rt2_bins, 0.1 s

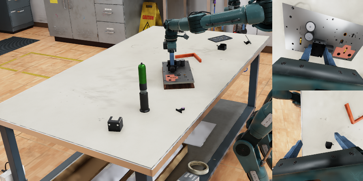R 370 -330 192, 0 0 -100, 94 35 1, 110. L 581 65 85, 0 0 -100, -50 86 1, 39. Base. Camera -265 1708 776, 50 -75 -42, -85 -53 -7

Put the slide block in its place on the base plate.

0 128 128 128 128 128 128 0 127 129 128 128 128 128 252 128 128 128
